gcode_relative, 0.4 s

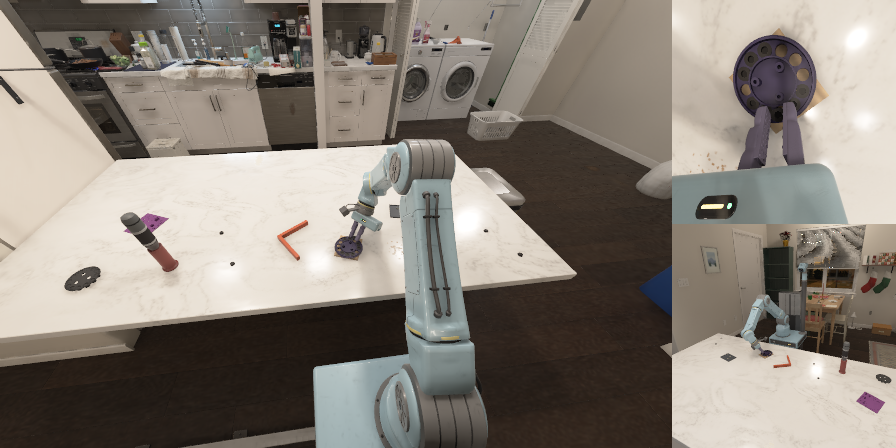R 562 48 802, -35 40 -85, 75 66 0, 16. Base. Camera 21 175 1397, 71 -8 -70, -12 -99 0

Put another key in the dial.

G91 G1 X-0.3 Y-0.3 Z-10.6 A0.2 B0.0 C-0.3 S9.0
